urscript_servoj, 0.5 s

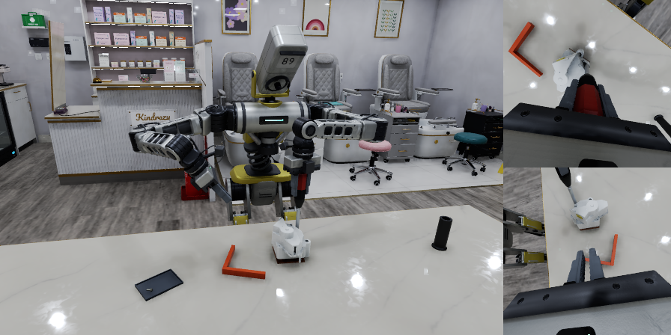R joints 70 66 -64 98 -63 79 -61, 439 -232 224, 0 62 -78, 100 0 0, 10. L joints 91 17 -84 96 -88 95 94, 413 12 215, 0 -1 -100, -26 97 -1, 33. Torso joints 393. Base. Camera 1327 -342 645, -92 19 -34, 20 98 1
servoj([1.2195, 1.1492, -1.1204, 1.7100, -1.1071, 1.3772, -1.0642]) # right
rq_move(232) # right
servoj([1.5878, 0.2994, -1.4739, 1.6794, -1.5434, 1.6658, 1.6396]) # left
rq_move(177) # left
set_torso([0.393])
set_base([0.000, 0.000, 0.0000])

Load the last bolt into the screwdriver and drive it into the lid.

servoj([1.2193, 1.1515, -1.1198, 1.7134, -1.1067, 1.3763, -1.0634]) # right
servoj([1.6061, 0.3002, -1.4591, 1.6808, -1.5235, 1.6854, 1.6425]) # left
rq_move(201) # left
